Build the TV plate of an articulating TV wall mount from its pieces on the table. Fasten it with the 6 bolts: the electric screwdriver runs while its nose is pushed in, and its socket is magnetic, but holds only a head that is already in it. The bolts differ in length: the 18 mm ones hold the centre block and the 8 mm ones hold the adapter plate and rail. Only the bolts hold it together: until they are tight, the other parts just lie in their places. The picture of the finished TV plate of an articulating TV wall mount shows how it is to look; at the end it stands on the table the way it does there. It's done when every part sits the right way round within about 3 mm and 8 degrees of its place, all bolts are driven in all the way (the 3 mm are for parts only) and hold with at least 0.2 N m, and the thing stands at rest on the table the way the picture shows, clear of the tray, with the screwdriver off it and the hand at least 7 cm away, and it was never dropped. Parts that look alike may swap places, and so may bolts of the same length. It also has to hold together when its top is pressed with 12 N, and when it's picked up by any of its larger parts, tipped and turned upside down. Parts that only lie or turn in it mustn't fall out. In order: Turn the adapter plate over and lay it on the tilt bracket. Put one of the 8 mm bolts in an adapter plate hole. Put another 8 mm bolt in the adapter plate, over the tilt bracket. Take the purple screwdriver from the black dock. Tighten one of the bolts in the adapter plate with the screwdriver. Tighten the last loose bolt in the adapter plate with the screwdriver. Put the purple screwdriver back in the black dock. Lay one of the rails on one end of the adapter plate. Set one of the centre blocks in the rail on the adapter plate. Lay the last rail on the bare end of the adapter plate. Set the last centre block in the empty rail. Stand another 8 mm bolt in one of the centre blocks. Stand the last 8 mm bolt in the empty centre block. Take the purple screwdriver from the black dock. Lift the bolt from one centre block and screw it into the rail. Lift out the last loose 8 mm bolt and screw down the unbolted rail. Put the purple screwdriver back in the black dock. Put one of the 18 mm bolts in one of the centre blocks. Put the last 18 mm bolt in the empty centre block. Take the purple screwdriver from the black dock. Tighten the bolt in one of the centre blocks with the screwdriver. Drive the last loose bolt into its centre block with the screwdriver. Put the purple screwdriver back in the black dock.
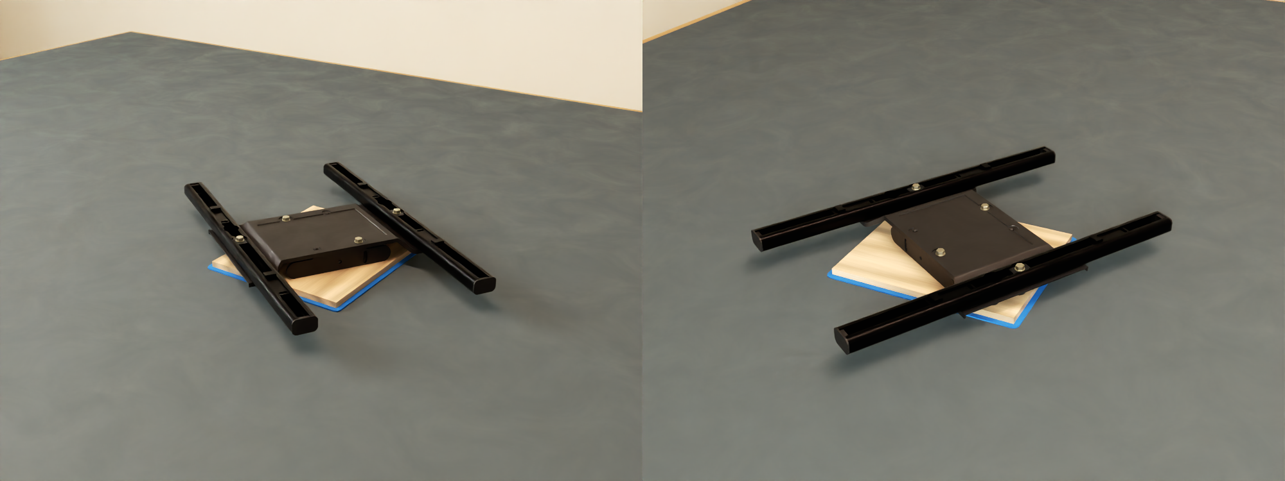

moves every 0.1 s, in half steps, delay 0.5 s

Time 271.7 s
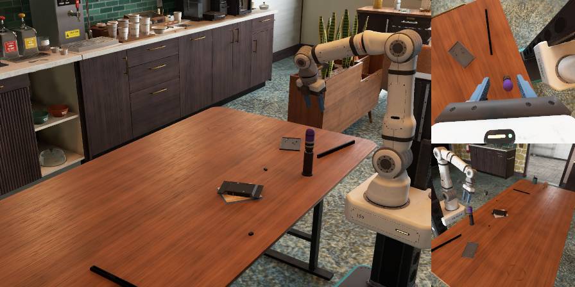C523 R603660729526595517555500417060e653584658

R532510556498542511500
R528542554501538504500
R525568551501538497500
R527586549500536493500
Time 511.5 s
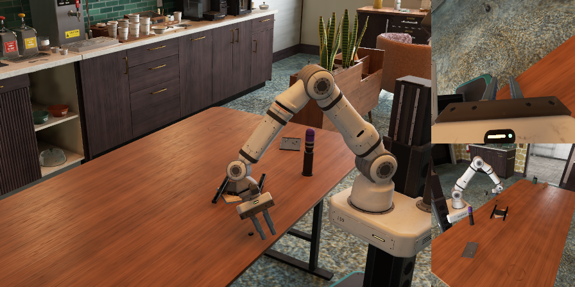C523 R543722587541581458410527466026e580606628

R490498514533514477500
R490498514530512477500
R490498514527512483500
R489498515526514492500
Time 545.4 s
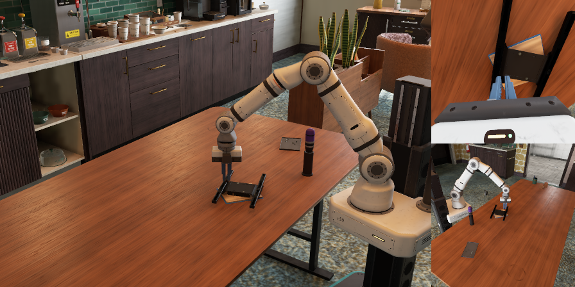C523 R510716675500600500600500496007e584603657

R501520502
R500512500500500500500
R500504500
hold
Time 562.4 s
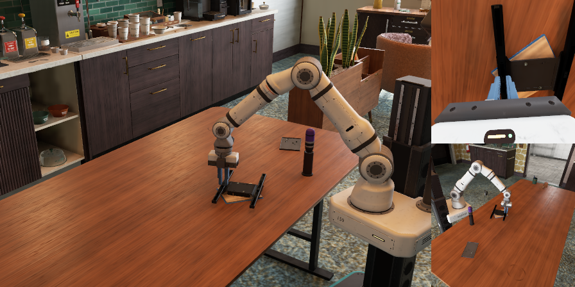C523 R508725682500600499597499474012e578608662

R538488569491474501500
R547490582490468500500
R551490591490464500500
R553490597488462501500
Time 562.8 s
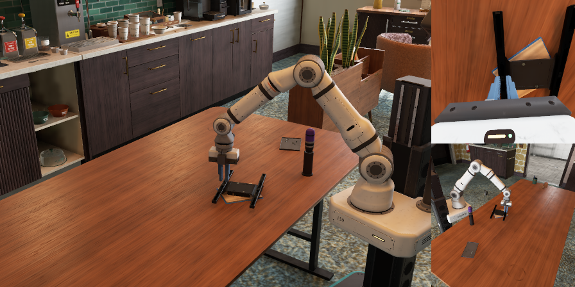C523 R508721683500600498597500476012e579607662

R552490600487462499500
R551494601488462496500
R551494598489462495500
R552496600489462495500
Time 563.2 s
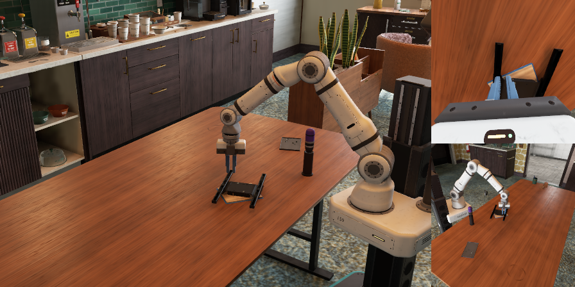C523 R518718700500600491600499499012e586605671

R554494599489460495500
R554496599489460495500
R552498600488462494500
R551504601490462492500
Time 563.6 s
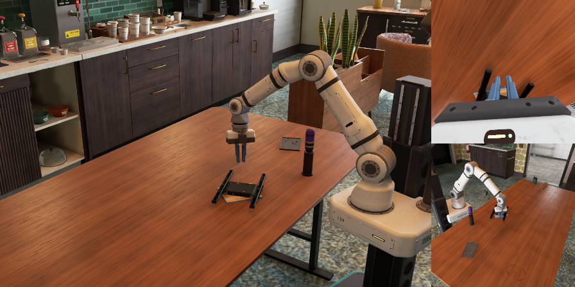C523 R529716720505598483597500525012e589608683

R552510603492462491500
R553512602492460491500
R555514601492460491500
R552516600493462490500
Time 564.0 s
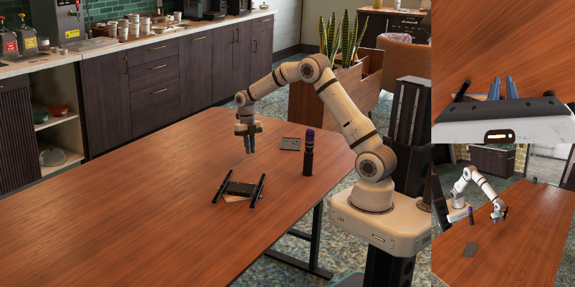C523 R539715737512597478588500548012e590612692

R551514598493462490500
R551514598495462489500
R554516599495460489500
R554518599496460488500
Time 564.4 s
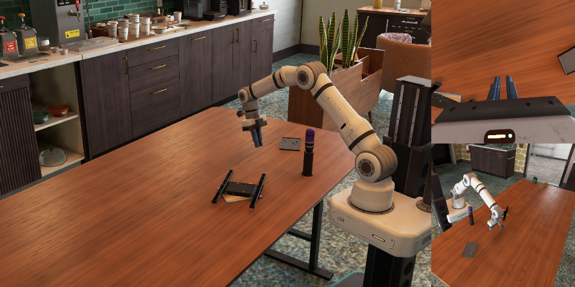C523 R550717758523594476572500570012e590622705

R553518597498462490500
R547514589498466490500
R540512575499470491500
R525514551500480493500
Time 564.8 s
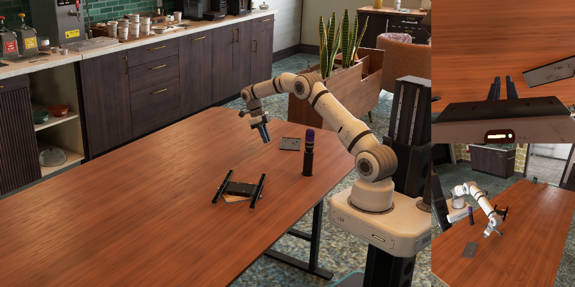C523 R562720780537590479548501588012e590639719

R516516530502488496500
R506516513
R502514503
R500508500500498500500
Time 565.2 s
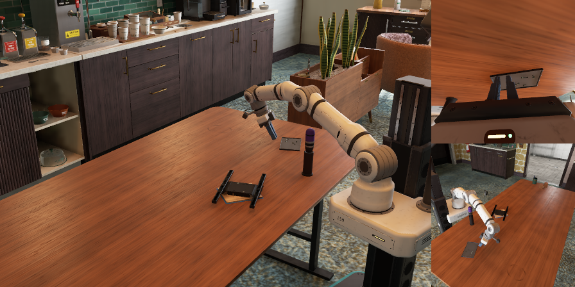C523 R572723796546587486528501596012e591651725

R500502500
R500498500500500500500
hold
R499500498
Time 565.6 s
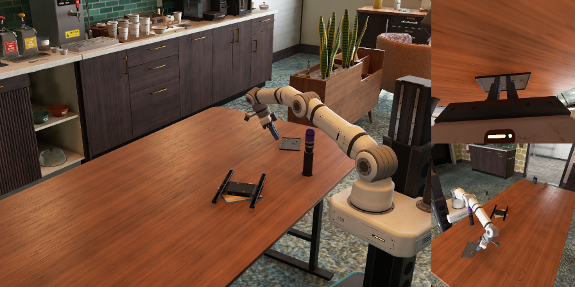C523 R575726802549586490520500598012e592659728

hold
hold
hold
hold
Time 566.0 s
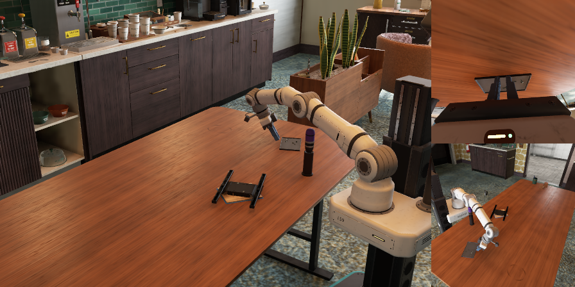C523 R575726802549586490520500598012e592659728

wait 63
R503500501499496498500
R506498501501492497500
R510498500500482493500
R516496501499470491503
R519496504499460488500
R525492505501452484500
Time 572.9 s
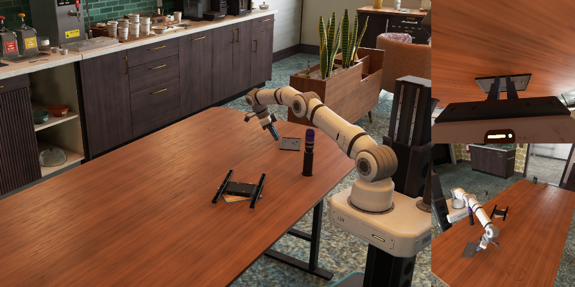C523 R575727802549586490520500598012e592659728

R527492503503448483496
R525494505503448483500
R526494506506448484500
R526494506507448485500
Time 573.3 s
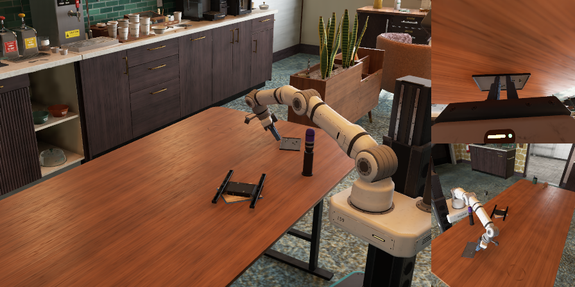C523 R577726802554584496508500600012e591655727

R527492503509448484500
R528492502510448486500
R527494503511450488500
R527494503512450489500
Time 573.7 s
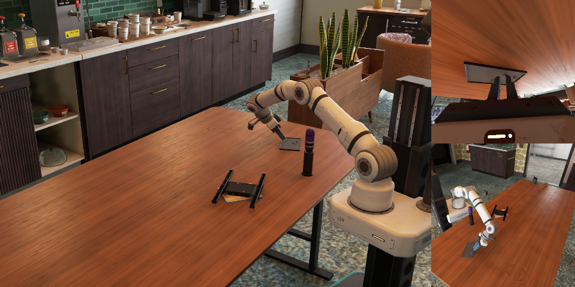C523 R582725803560578517473500596011e592642721

R524496503512452489500
R522496500510456490500
R520496501510458493500
R520498501511462495500
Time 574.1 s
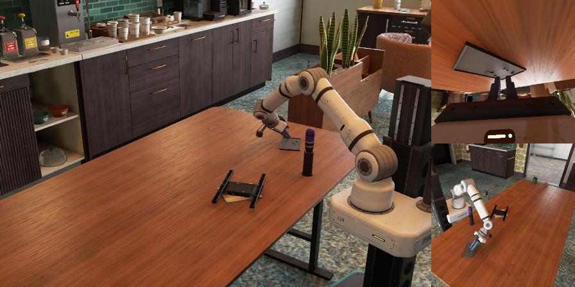C523 R588724804556569546437500577011e596627713

R518498502511464495500
R516498501509468496500
R514502503508474497500
R509508503506482498500
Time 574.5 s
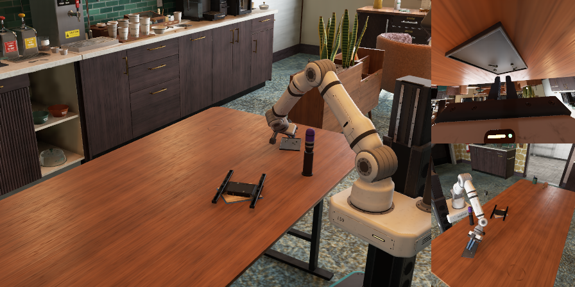C523 R592723804544561565417500556011e600620710

R504514502504488499500
R503516501
R500512500
hold
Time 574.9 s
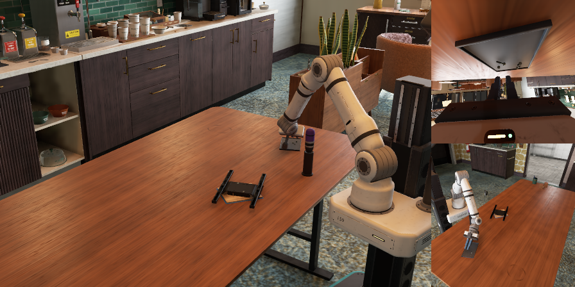C523 R596723804526555580405500531011e607615709

hold
hold
R500500500
hold
